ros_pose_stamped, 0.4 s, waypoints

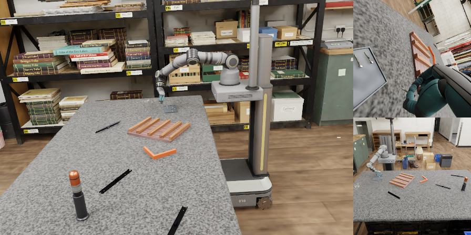R 556 11 69, 25 13 -96, -25 97 6, 0, tips 15 34 90, 16 44 91, 6 36 58. Base. Camera 428 2041 743, 1 -93 -36, -100 1 -6
pose: {position: {x: 0.5558, y: 0.0110, z: 0.0694}, orientation: {x: -0.121, y: 0.982, z: 0.049, w: 0.135}}
gripper: {position: 0.0000}
thumb: {thumb_x: 0.0148, thumb_y: 0.0335, thumb_z: 0.0901}
index: {index_x: 0.0158, index_y: 0.0442, index_z: 0.0914}
middle: {middle_x: 0.0057, middle_y: 0.0362, middle_z: 0.0584}
base: {forward: 0.0000, left: 0.0000, turn_left: 0.000}

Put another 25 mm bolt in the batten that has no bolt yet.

pose: {position: {x: 0.6012, y: 0.0077, z: 0.0723}, orientation: {x: -0.145, y: 0.939, z: 0.058, w: 0.305}}
gripper: {position: 0.0002}
thumb: {thumb_x: 0.0154, thumb_y: 0.0351, thumb_z: 0.0891}
index: {index_x: 0.0157, index_y: 0.0434, index_z: 0.0908}
middle: {middle_x: 0.0056, middle_y: 0.0362, middle_z: 0.0583}
base: {forward: 0.0000, left: -0.0002, turn_left: 0.000}
